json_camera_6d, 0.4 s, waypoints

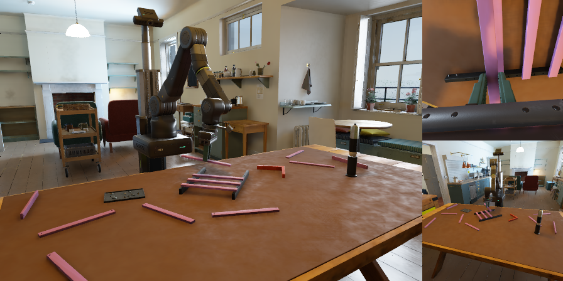R -21 76 1264, -11 97 22, -29 18 -94, 19. Base. Camera 415, -1 -98 -19
{"arm": {"position": [-0.021, 0.076, 1.264], "rotation": [0.951, 0.169, -0.257, -0.286, 0.180, -0.941], "gripper": 0.019}, "base": [0.000, 0.000, 0.000]}

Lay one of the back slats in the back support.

{"arm": {"position": [-0.021, 0.102, 1.271], "rotation": [0.945, 0.211, -0.249, -0.287, 0.173, -0.942], "gripper": 0.000}, "base": [0.000, 0.000, 0.000]}
